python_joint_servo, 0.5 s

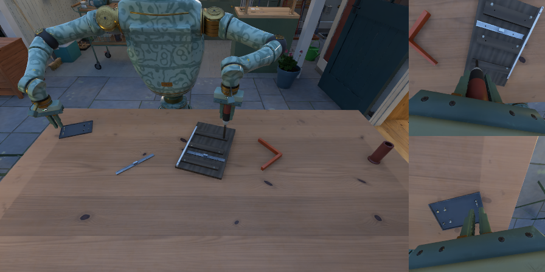R joints 33 78 -44 97 -129 86 -28, 396 -497 59, 0 0 -100, 32 -95 0, 10. L joints 79 62 -77 113 115 -108 -110, 442 297 161, 0 -1 -100, -27 -96 1, 32. Torso joints 309. Base. Camera 1119 200 690, -72 0 -69, 0 100 1
right.servo_j([0.569, 1.361, -0.767, 1.685, -2.248, 1.507, -0.491])
right.gripper.move(0.010)
left.servo_j([1.376, 1.077, -1.348, 1.978, 2.000, -1.890, -1.922])
left.gripper.move(0.032)
torso.move(0.309)
base.move(0.000, 0.000, 0.000)

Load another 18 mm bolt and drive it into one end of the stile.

right.servo_j([0.570, 1.360, -0.767, 1.684, -2.250, 1.509, -0.491])
left.servo_j([1.364, 1.076, -1.347, 1.974, 1.986, -1.877, -1.929])
left.gripper.move(0.022)
